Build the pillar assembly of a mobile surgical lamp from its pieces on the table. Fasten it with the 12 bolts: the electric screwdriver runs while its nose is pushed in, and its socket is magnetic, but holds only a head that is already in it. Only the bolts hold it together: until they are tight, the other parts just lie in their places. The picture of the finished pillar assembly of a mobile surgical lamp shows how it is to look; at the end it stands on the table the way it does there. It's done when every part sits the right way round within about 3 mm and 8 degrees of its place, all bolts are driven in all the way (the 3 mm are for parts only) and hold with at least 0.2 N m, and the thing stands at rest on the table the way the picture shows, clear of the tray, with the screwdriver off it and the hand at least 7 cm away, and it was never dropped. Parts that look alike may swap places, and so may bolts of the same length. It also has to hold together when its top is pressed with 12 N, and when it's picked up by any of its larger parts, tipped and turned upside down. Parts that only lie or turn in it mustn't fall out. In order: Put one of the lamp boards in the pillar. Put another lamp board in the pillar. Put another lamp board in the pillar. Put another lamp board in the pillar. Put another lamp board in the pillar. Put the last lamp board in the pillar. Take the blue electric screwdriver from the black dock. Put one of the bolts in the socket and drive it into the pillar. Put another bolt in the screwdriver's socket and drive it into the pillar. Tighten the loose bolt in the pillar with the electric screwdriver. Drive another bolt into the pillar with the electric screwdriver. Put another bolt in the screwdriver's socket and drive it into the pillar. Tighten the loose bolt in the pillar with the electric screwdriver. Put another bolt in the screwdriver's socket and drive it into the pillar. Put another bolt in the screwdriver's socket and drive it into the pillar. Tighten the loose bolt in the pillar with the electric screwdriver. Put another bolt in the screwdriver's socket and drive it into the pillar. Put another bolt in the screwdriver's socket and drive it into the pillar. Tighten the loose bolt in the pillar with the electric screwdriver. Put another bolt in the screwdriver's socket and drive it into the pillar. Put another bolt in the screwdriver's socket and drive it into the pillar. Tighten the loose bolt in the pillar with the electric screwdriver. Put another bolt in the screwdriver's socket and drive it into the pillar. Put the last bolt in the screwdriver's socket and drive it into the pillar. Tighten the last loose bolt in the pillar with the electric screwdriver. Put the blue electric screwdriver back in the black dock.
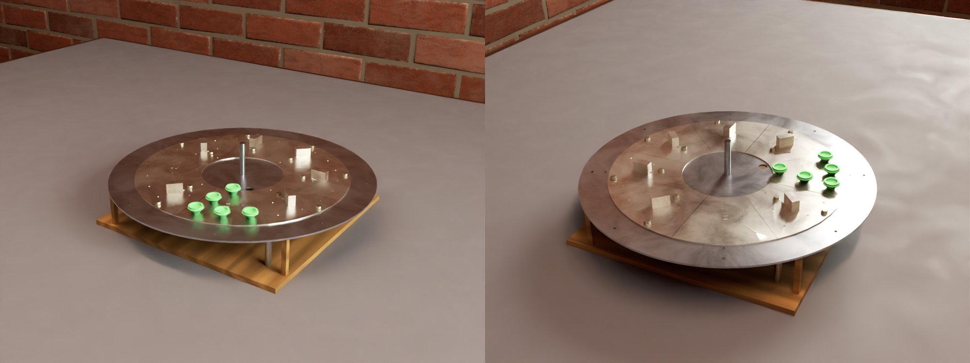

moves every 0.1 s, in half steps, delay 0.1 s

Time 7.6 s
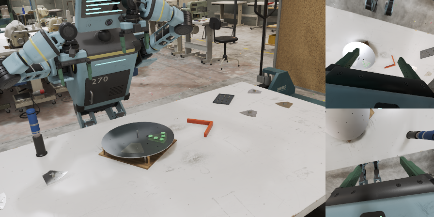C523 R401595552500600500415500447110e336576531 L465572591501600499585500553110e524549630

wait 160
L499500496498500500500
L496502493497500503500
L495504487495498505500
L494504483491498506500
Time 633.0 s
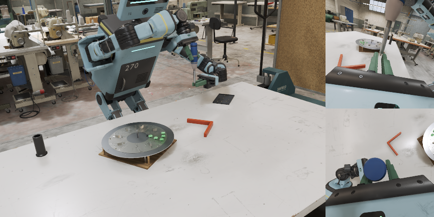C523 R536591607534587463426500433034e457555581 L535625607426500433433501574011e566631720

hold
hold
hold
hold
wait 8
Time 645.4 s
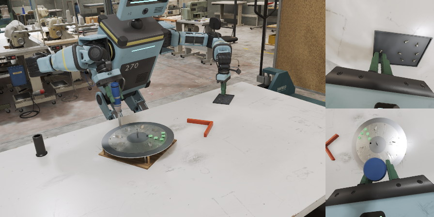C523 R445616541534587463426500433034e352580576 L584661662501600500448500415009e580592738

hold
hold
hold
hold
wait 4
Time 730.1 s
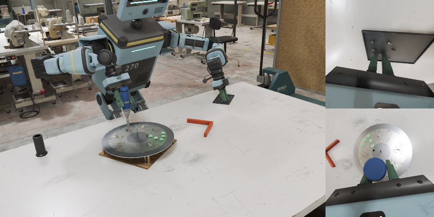C523 R455619534533586462426499433034e361580569 L583662638527594481558500581014e581598724

R502510500 L503474497512500516493
R500512500 L505480497520500526500
L505492497524500534500
L503502495521500530500
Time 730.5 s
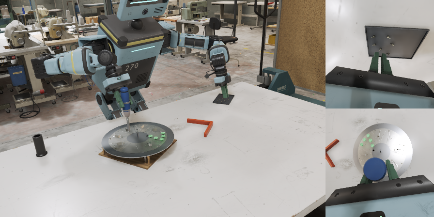C523 R455620534533586462426499433034e362580569 L584657637516598489558500581009e581595720

L501514496513500520500
L501518496506500509500
R502508500 L502518500
L500510500
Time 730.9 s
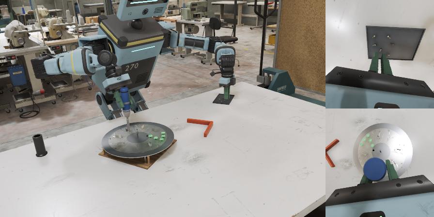C523 R455620534533586462426499433034e361580569 L584659637501600499558500582009e580596714

L500504500
hold
hold
hold
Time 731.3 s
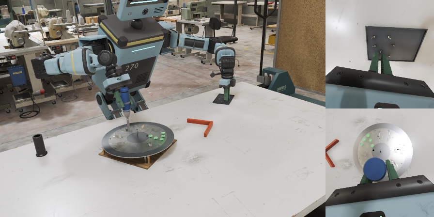C523 R455620534533586462426499433034e362580569 L584660637501600499558500582009e580597714

hold
R502508498
hold
hold
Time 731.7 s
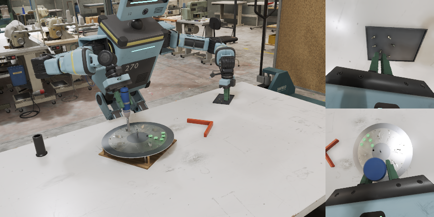C523 R455620534533586462426499433034e362580569 L584660637501600499558500582009e580597714

R502508500
hold
R500508500
hold
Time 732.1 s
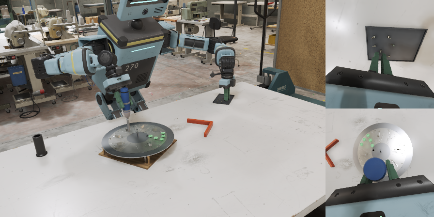C523 R455620534533587462426499433034e362580569 L584660637501600499558500582009e580597714

R502508498
R502508498
hold
hold
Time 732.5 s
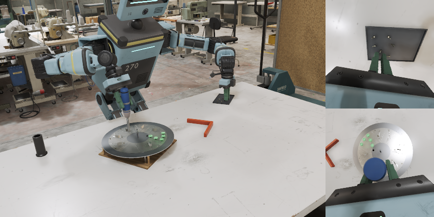C523 R455620534533587462426499433034e362580569 L584660637501600499558500582009e580597714

R500508498
hold
hold
R500510500
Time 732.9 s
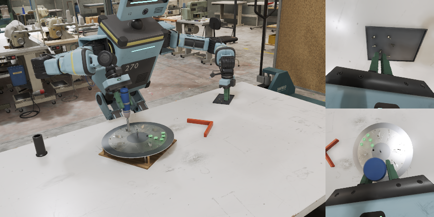C523 R455620534533586462426500433034e362580569 L584660637501600499558500582009e580597714

R500510498
hold
hold
R500506500
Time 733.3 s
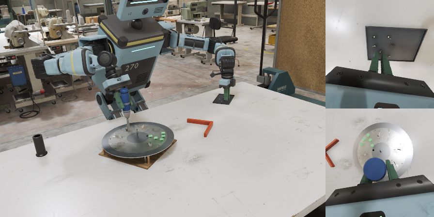C523 R455621534534586463426500433034e361581569 L584660637501600499558500582009e580597714

R500504500
R502502500
R502498500
R500498500
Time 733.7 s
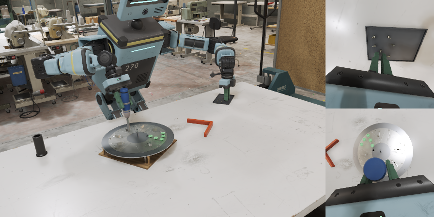C523 R455620534533586462426499433034e361580569 L584660637501600499558500582009e580597714

hold
hold
hold
hold
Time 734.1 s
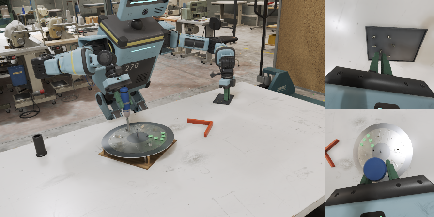C523 R455620534533586462426499433034e361580569 L584660637501600499558500582009e580597714

hold
hold
hold
hold
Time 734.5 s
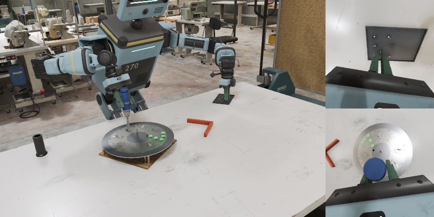C523 R455620534533586462426499433034e361580569 L584660637501600499558500582009e580597714

hold
hold
hold
hold
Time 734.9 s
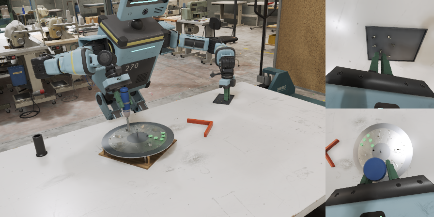C523 R455620534533586462426499433034e361580569 L584660637501600499558500582009e580597714

hold
hold
hold
hold
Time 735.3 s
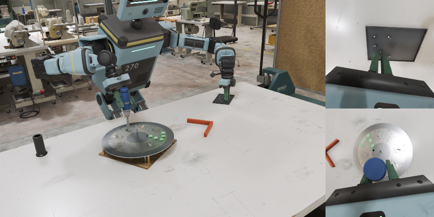C523 R455620534533586462426499433034e361580569 L584660637501600499558500582009e580597714

hold
hold
hold
hold
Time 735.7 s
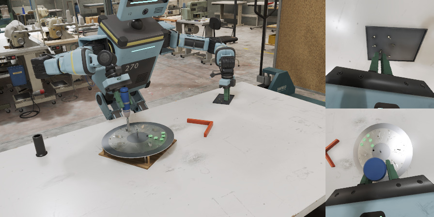C523 R455620534533586462426499433034e361580569 L584660637501600499558500582009e580597714

hold
hold
hold
hold
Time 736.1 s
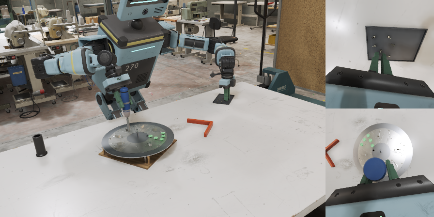C523 R455620534533586462426499433034e361580569 L584660637501600499558500582009e580597714

hold
hold
hold
hold
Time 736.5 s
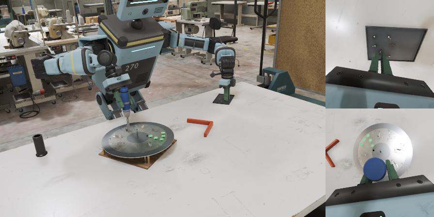C523 R455620534533586462426499433034e361580569 L584660637501600499558500582009e580597714

hold
hold
hold
hold
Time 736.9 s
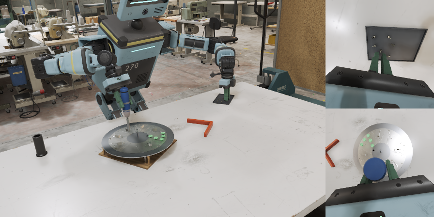C523 R455620534533586462426499433034e361580569 L584660637501600499558500582009e580597714

hold
hold
hold
hold
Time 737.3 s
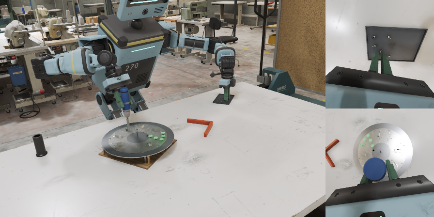C523 R455620534533586462426499433034e361580569 L584660637501600499558500582009e580597714

hold
hold
hold
hold
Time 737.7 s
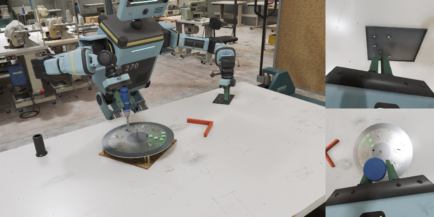C523 R455620534533586462426499433034e361580569 L584660637501600499558500582009e580597714

hold
hold
hold
hold
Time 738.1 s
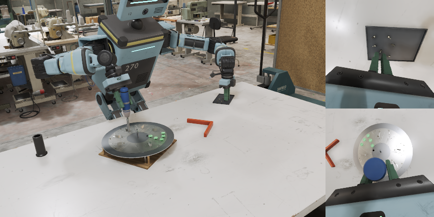C523 R455620534533586462426499433034e361580569 L584660637501600499558500582009e580597714

hold
hold
hold
hold
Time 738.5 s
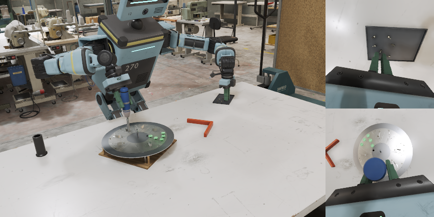C523 R455620534533586462426499433034e361580569 L584660637501600499558500582009e580597714

hold
hold
hold
hold
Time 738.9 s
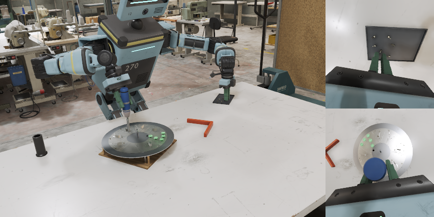C523 R455620534533586462426499433034e361580569 L584660637501600499558500582009e580597714

R500500500 L502502500
R500498500 L502508500500502500500
R500494500 L500512500
R500492500 L500510500500502500500
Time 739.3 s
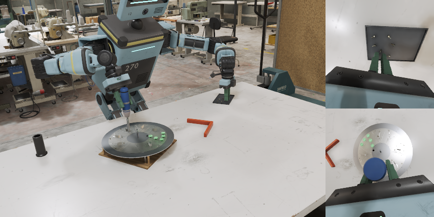C523 R455620534533586462426500433034e361580569 L584661637501600499558500581009e580597714

R500490500 L500508500
R500486500 L500508500
R500482500
R498474500
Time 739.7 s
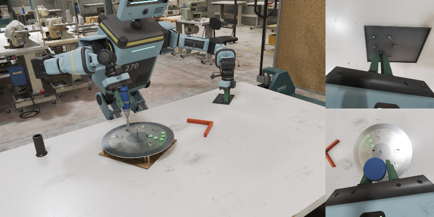C523 R455618534533587463426500433034e362580569 L584663637501600499559500581009e580598713

R489470506 L500502500
R471478519
R457490526
R455498526
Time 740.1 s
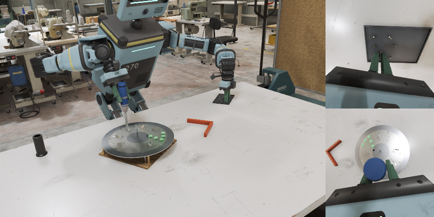C523 R452614536533586463426500433034e359579570 L584663636501600499559500581009e580598713

R466506524
R483516514
R493520506
R498518502
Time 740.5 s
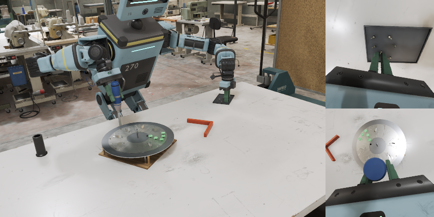C523 R445615540534586462426500433034e352580575 L584663636501600499559500581009e580598713

R500510502
R500504500
hold
hold
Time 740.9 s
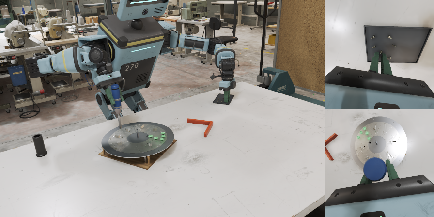C523 R445618541533586463426500433034e351581576 L584663636501600499559500581009e580598713

hold
hold
hold
hold
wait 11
